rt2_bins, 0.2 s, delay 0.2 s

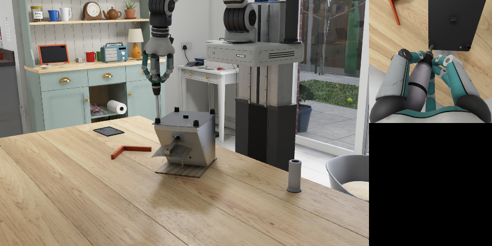R 577 174 347, 1 -14 -99, 31 94 -13, 17, tips 0 -32 149, 15 -3 145, 6 5 140, -5 9 141, -17 3 145. Base. Camera 1339 1481 571, -54 -81 -24, -83 56 -2

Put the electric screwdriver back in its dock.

0 128 128 128 128 128 128 252 128 128 128 128 128 128 128 128 128 128 128 128 129 129 127 128 128 128
